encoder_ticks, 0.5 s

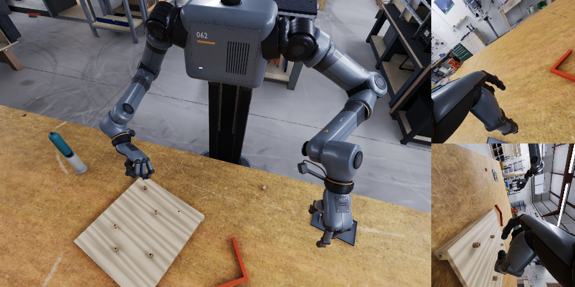R joints -22 32 -2 126 72 -50 -92, 461 -223 866, 64 11 -76, 10 97 23, 13, tips 18 26 108, 26 67 109, 6 43 74, -13 40 66. L joints -8 66 -11 124 30 -65 57, 503 377 933, 0 -3 -100, -96 -30 1, 52, tips 17 0 124, 28 -92 125, 6 -44 75, -13 -41 67. Torso joints 707. Base. Camera 780 136 1542, -63 -15 -76, -25 97 2
1801,2410,2021,3477,2864,1476,1000,13,18,26,108,26,67,109,6,43,74,-13,40,66,1954,2794,1922,3458,2393,1308,2700,52,17,0,124,28,-92,125,6,-44,75,-13,-41,67,707,0,0,2048

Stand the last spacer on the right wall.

1885,2480,2068,3483,2897,1314,1265,13,18,26,108,26,67,109,6,43,74,-13,40,66,1915,2835,1921,3457,2561,1471,2477,36,17,-11,112,27,-81,113,6,-44,76,-13,-41,67,707,0,0,2048
